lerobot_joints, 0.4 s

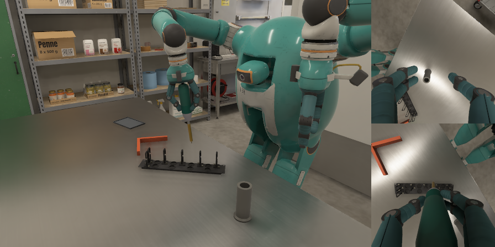R joints 113 41 -89 93 -67 80 108, 432 -23 983, -14 2 -99, -80 59 13, 26, tips 0 -21 145, 12 22 146, -12 22 146. L joints 106 99 -89 102 -73 88 55, 422 430 1042, -1 0 -100, 87 50 -1, 60, tips 0 39 146, 12 -38 147, -12 -37 147. Torso joints 466. Base. Camera 889 732 1259, -48 -80 -36, -85 52 -2
{"right_j1.pos": 112.7, "right_j2.pos": 41.4, "right_j3.pos": -88.8, "right_j4.pos": 93.2, "right_j5.pos": -66.9, "right_j6.pos": 80.4, "right_j7.pos": 107.8, "right_grip.pos": 21, "right_thumb_x.pos": 0.0, "right_thumb_y.pos": -21.5, "right_thumb_z.pos": 144.9, "right_index_x.pos": 11.5, "right_index_y.pos": 21.6, "right_index_z.pos": 146.1, "right_middle_x.pos": -11.5, "right_middle_y.pos": 22.0, "right_middle_z.pos": 146.2, "left_j1.pos": 106.5, "left_j2.pos": 98.7, "left_j3.pos": -89.0, "left_j4.pos": 102.2, "left_j5.pos": -72.9, "left_j6.pos": 88.3, "left_j7.pos": 54.6, "left_grip.pos": 47, "left_thumb_x.pos": 0.0, "left_thumb_y.pos": 39.0, "left_thumb_z.pos": 145.8, "left_index_x.pos": 11.5, "left_index_y.pos": -38.1, "left_index_z.pos": 146.8, "left_middle_x.pos": -11.5, "left_middle_y.pos": -37.5, "left_middle_z.pos": 146.7, "t1.pos": 466.3, "forward.pos": 0.0, "left.pos": 0.0, "turn_left.pos": 0.0}

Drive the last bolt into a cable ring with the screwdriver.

{"right_j1.pos": 115.0, "right_j2.pos": 33.2, "right_j3.pos": -92.6, "right_j4.pos": 94.7, "right_j5.pos": -78.4, "right_j6.pos": 76.1, "right_j7.pos": 113.0, "right_grip.pos": 9, "right_thumb_x.pos": 0.0, "right_thumb_y.pos": 6.7, "right_thumb_z.pos": 131.4, "right_index_x.pos": 11.5, "right_index_y.pos": 1.1, "right_index_z.pos": 138.6, "right_middle_x.pos": -11.5, "right_middle_y.pos": 0.4, "right_middle_z.pos": 138.0, "left_j1.pos": 106.5, "left_j2.pos": 98.7, "left_j3.pos": -89.0, "left_j4.pos": 102.2, "left_j5.pos": -72.8, "left_j6.pos": 88.2, "left_j7.pos": 54.7, "left_grip.pos": 48, "left_thumb_x.pos": 0.0, "left_thumb_y.pos": 39.3, "left_thumb_z.pos": 145.8, "left_index_x.pos": 11.5, "left_index_y.pos": -38.4, "left_index_z.pos": 146.8, "left_middle_x.pos": -11.5, "left_middle_y.pos": -37.7, "left_middle_z.pos": 146.7, "t1.pos": 466.3, "forward.pos": 0.0, "left.pos": 0.1, "turn_left.pos": 0.0}
